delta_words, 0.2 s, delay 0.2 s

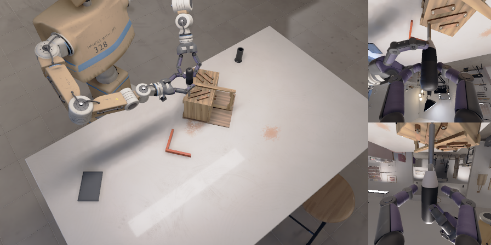R 26 1082 939, 87 19 46, -47 -1 88, 50, tips 0 -34 146, 0 33 146. L 29 1046 946, 10 79 -61, 98 1 18, 28, tips 0 22 145, 0 -23 146. Base. Camera 2135, 0 84 55, 100 0 0

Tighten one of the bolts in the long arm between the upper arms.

R left 1 down 5 near 1 open 1t500500500 L left 1 down 5 close 15t500473488i500541477 B500500500
